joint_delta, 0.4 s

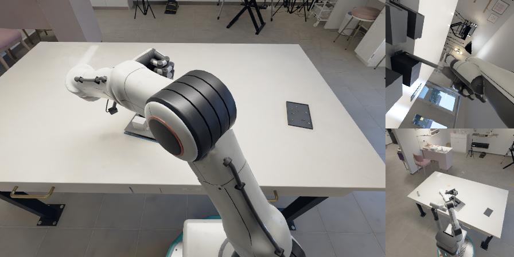R joints -49 30 85 -119 128 -9, 559 195 193, -11 -97 -22, 99 -12 2, 0, tips 93 135 113, 30 48 102, 8 46 83, -17 48 82, -40 56 67. Torso joints 290. Base. Head 0 50. Camera 18 158 592, 64 0 -77, 0 -100 0

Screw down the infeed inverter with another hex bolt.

R502499515517483530500t498500501i500501495m500502499r500502497l500500500
